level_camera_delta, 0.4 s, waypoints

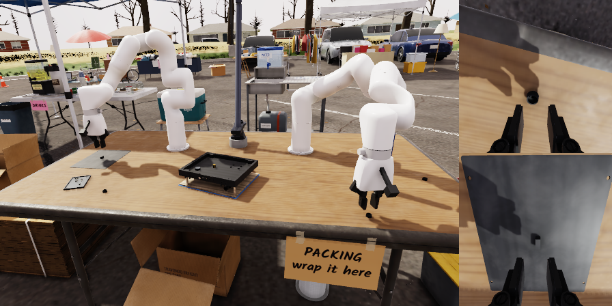R -681 437 1348, 2 100 1, -98 2 19, 26. L 410 468 754, 0 100 0, -100 0 -7, 28. Camera 524, -2 36 93, 100 5 0

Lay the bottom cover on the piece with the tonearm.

R497517500500499502500 L500500500
